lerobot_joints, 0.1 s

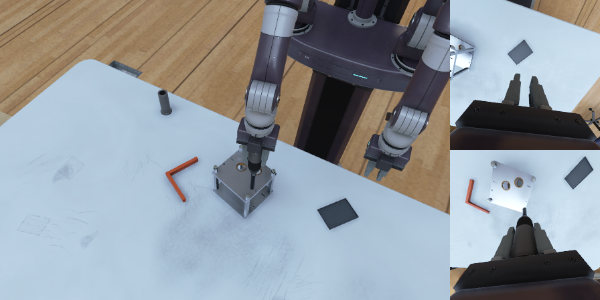R joints -13 37 19 78 0 43 0, 524 -82 1094, 3 1 -100, -22 97 0, 38. L joints 4 11 46 100 0 23 0, 383 210 1050, 0 0 -100, -7 100 0, 22. Torso joints 872. Base. Camera 1017 108 1863, -50 -29 -81, -49 87 0
{"right_j1.pos": -13.0, "right_j2.pos": 36.7, "right_j3.pos": 19.3, "right_j4.pos": 78.2, "right_j5.pos": 0.0, "right_j6.pos": 43.5, "right_j7.pos": -0.2, "right_grip.pos": 40, "left_j1.pos": 3.8, "left_j2.pos": 10.6, "left_j3.pos": 46.0, "left_j4.pos": 100.1, "left_j5.pos": -0.3, "left_j6.pos": 23.0, "left_j7.pos": 0.3, "left_grip.pos": 23, "t1.pos": 872.1, "forward.pos": 0.0, "left.pos": 0.0, "turn_left.pos": 0.0}

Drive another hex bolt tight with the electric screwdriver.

{"right_j1.pos": -15.5, "right_j2.pos": 29.5, "right_j3.pos": 22.0, "right_j4.pos": 85.9, "right_j5.pos": 0.0, "right_j6.pos": 40.4, "right_j7.pos": -0.2, "right_grip.pos": 0, "left_j1.pos": 3.8, "left_j2.pos": 10.8, "left_j3.pos": 46.0, "left_j4.pos": 100.0, "left_j5.pos": -0.3, "left_j6.pos": 23.0, "left_j7.pos": 0.3, "left_grip.pos": 23, "t1.pos": 872.2, "forward.pos": 0.0, "left.pos": 0.1, "turn_left.pos": 0.0}
